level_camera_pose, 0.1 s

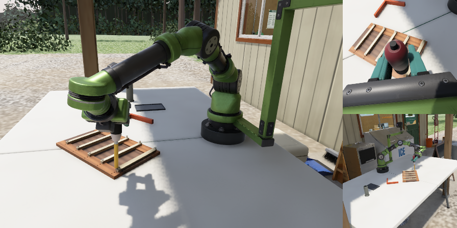R -136 225 590, 4 54 84, 100 1 -6, 35. Camera 382, 1 33 94, 100 -2 0
R466556398504554584600501494035

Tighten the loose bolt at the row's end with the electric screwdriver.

R466557398505554584600500494025
